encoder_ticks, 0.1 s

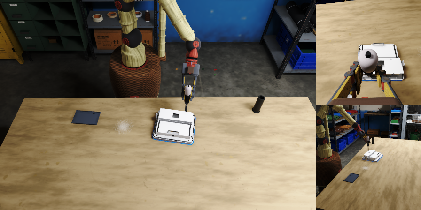R joints -55 -8 39 107 -63 40 111, 460 328 928, 64 -9 -76, -13 -99 1, 29. Torso joints 92. Base. Camera 1373 171 1893, -66 0 -75, 0 100 0
1428,1952,2492,3260,1334,2503,3310,29,92,0,0,2048

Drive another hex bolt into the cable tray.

1426,1956,2492,3258,1335,2509,3308,0,92,0,0,2048
